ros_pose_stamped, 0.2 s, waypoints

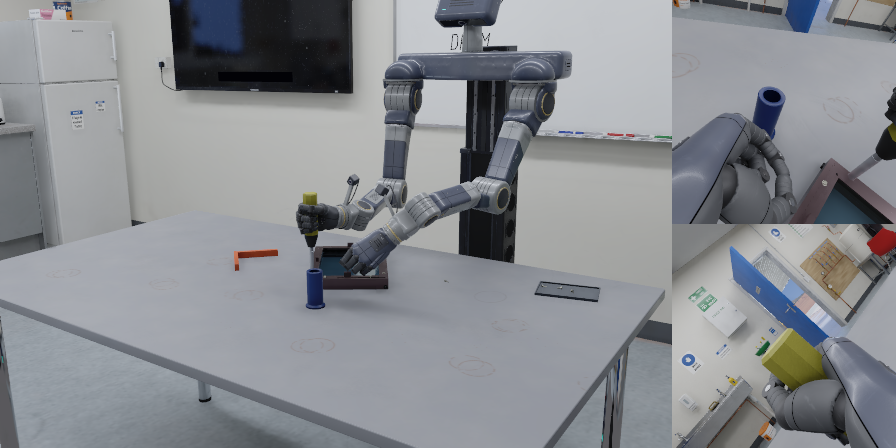R 699 -118 199, 88 48 4, 46 -87 16, 0, tips 36 64 102, 20 35 71, 5 34 71, -9 29 68, -21 28 66. L 647 -36 80, -13 -75 -65, -99 4 15, 0, tips 17 -41 107, 19 -51 108, 6 -44 69, -10 -42 61, -21 -40 55. Base. Camera 1998 937 602, -78 -58 -24, -59 81 -2
right_pose: {position: {x: 0.6992, y: -0.1178, z: 0.1994}, orientation: {x: -0.655, y: -0.225, z: -0.712, w: 0.119}}
right_gripper: {position: 0.0000}
right_thumb: {thumb_x: 0.0363, thumb_y: 0.0642, thumb_z: 0.1024}
right_index: {index_x: 0.0196, index_y: 0.0354, index_z: 0.0711}
right_middle: {middle_x: 0.0055, middle_y: 0.0336, middle_z: 0.0710}
right_ring: {ring_x: -0.0088, ring_y: 0.0289, ring_z: 0.0678}
right_little: {little_x: -0.0206, little_y: 0.0283, little_z: 0.0658}
left_pose: {position: {x: 0.6469, y: -0.0365, z: 0.0796}, orientation: {x: 0.651, y: -0.635, z: 0.233, w: 0.345}}
left_gripper: {position: 0.0000}
left_thumb: {thumb_x: 0.0173, thumb_y: -0.0412, thumb_z: 0.1065}
left_index: {index_x: 0.0192, index_y: -0.0509, index_z: 0.1075}
left_middle: {middle_x: 0.0065, middle_y: -0.0437, middle_z: 0.0690}
left_ring: {ring_x: -0.0099, ring_y: -0.0416, ring_z: 0.0610}
left_little: {little_x: -0.0210, little_y: -0.0403, little_z: 0.0552}
base: {forward: 0.0000, left: 0.0000, turn_left: 0.000}

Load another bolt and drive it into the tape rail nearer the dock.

right_pose: {position: {x: 0.6992, y: -0.1179, z: 0.1958}, orientation: {x: -0.652, y: -0.221, z: -0.715, w: 0.122}}
right_thumb: {thumb_x: 0.0334, thumb_y: 0.0737, thumb_z: 0.0964}
right_index: {index_x: 0.0206, index_y: 0.0444, index_z: 0.0531}
right_middle: {middle_x: 0.0046, middle_y: 0.0447, middle_z: 0.0562}
right_ring: {ring_x: -0.0099, ring_y: 0.0429, ring_z: 0.0519}
right_little: {little_x: -0.0217, little_y: 0.0410, little_z: 0.0454}
left_pose: {position: {x: 0.6471, y: -0.0365, z: 0.0793}, orientation: {x: 0.651, y: -0.635, z: 0.233, w: 0.345}}
left_thumb: {thumb_x: 0.0177, thumb_y: -0.0432, thumb_z: 0.1054}
left_index: {index_x: 0.0199, index_y: -0.0484, index_z: 0.1065}
left_middle: {middle_x: 0.0064, middle_y: -0.0437, middle_z: 0.0683}
left_ring: {ring_x: -0.0100, ring_y: -0.0419, ring_z: 0.0604}
left_little: {little_x: -0.0214, little_y: -0.0404, little_z: 0.0545}
